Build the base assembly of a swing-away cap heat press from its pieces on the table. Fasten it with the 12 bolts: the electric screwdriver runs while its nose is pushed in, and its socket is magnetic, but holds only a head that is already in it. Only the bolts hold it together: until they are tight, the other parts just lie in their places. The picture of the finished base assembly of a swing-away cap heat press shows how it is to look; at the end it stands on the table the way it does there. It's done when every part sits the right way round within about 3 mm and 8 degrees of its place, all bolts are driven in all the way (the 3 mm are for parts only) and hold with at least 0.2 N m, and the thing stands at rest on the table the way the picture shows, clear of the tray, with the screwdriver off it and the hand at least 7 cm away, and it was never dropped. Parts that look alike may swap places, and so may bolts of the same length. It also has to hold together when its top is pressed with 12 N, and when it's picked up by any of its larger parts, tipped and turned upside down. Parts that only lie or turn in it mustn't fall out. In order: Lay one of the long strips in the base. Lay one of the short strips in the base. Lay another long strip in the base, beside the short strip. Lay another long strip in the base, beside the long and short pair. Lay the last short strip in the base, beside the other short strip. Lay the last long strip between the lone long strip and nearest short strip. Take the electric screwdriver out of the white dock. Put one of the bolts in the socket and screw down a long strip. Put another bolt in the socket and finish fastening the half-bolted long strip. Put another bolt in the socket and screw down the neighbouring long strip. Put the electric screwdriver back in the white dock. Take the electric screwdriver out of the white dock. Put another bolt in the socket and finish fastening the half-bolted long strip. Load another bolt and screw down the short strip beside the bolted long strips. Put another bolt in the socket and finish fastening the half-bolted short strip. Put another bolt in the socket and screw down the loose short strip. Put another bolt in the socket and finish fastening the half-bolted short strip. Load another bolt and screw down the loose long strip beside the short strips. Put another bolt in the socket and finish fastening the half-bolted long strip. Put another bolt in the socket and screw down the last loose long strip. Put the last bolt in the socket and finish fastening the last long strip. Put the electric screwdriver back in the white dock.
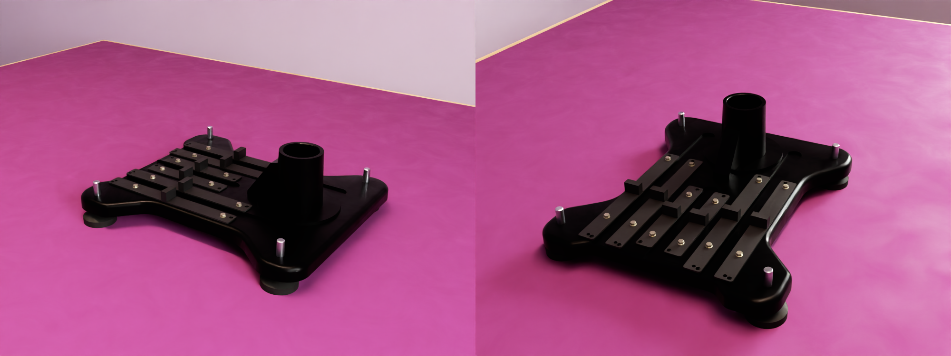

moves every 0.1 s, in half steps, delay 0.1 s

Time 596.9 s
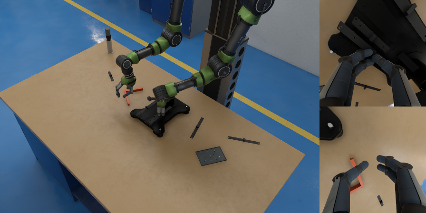C545 R446807575459590483411457486018t500482645i512517646m488517646e523736632 L509813544500600500512500599000t500507646i512491646m488498644e585732554

hold
hold
hold
hold
hold
hold
hold
hold
hold
hold
hold
hold
hold
hold
hold
hold
hold
hold
hold
hold
hold
hold
hold
hold
hold
hold
hold
hold
hold
hold
hold
hold
hold
hold
hold
hold
hold
hold
hold
hold
hold
hold
hold
hold
hold
Li500514493
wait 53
Li500513494
hold
hold
hold
hold
hold
hold
hold
hold
hold
hold
hold
Lt500490495
hold
hold
Lt500491496i500514494
hold
hold
hold
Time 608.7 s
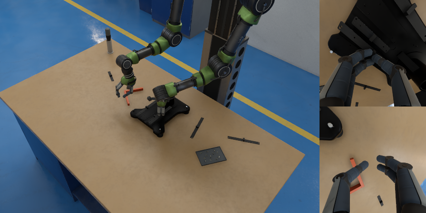C545 R446807575459590483411457486018t500482645i512517646m488517646e523736632 L509813544500600500512500599000t500506645i512491646m488498644e585732554

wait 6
L502502500498498502500
L504506503495498503500
L504510503491498506500
L504510503491498506500
L504510503
L504512503
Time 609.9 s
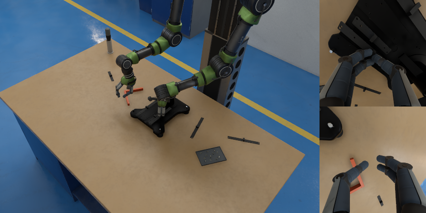C545 R446807575459590483411457486018t500482645i512517646m488517646e523736632 L509815545497600496511505599000t500506645i512491646m488498644e587733555

L502512500
L500512500i500514493
L500510500
L502508500
L504506501
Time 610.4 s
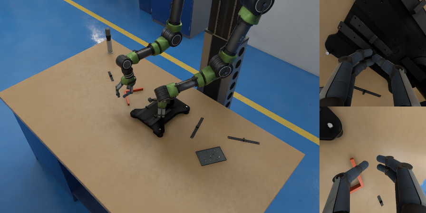C545 R446807575459590483411457486018t500482645i512517646m488517646e523736632 L509818545497600495510505599000t500506645i512491646m488498644e586733555

L502504500
L502504500
hold
L502502500
L502502500
